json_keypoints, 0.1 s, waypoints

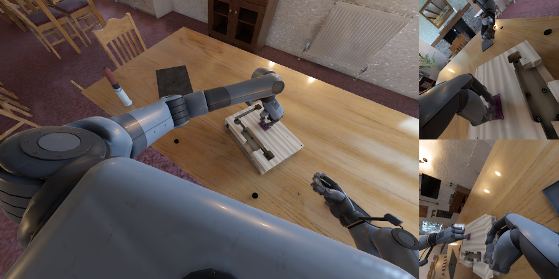R 359 -287 120, 35 94 1, 77 -29 -57, 0, tips 18 39 107, 24 50 109, 6 43 72, -13 41 64. L 568 -87 84, 9 7 -99, 26 96 9, 0, tips 16 -35 124, 24 -55 125, 6 -44 70, -13 -41 62. Base. Head 21 62. Camera 110 23 647, 44 17 -88, 36 -93 0
{"right": {"points": [316.3, -398.8, 119.7, 351.1, -283.7, 126.0, 366.5, -289.5, 114.7], "thumb": [17.6, 39.2, 107.4], "index": [24.2, 50.0, 108.7], "middle": [5.6, 43.5, 72.4], "ring": [-13.2, 40.6, 64.2]}, "left": {"points": [557.1, -94.7, 202.8, 571.0, -77.2, 84.5, 565.9, -96.4, 82.7], "thumb": [16.3, -34.6, 123.8], "index": [24.2, -55.2, 125.3], "middle": [5.6, -44.2, 70.2], "ring": [-13.2, -40.6, 62.2]}, "base": [0.0, 0.0, 0.000], "head": [0.366, 1.086]}

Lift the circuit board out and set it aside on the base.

{"right": {"points": [316.7, -398.7, 119.5, 351.3, -283.6, 126.1, 366.8, -289.3, 114.8], "thumb": [17.8, 39.6, 107.2], "index": [24.2, 49.6, 108.4], "middle": [5.6, 43.5, 71.8], "ring": [-13.2, 40.6, 64.3]}, "left": {"points": [558.5, -95.1, 206.8, 571.5, -78.2, 88.3, 566.3, -97.5, 86.7], "thumb": [16.3, -35.6, 123.8], "index": [24.2, -54.2, 125.3], "middle": [5.6, -44.2, 70.1], "ring": [-13.2, -40.6, 62.1]}, "base": [-0.1, 0.1, 0.001]}
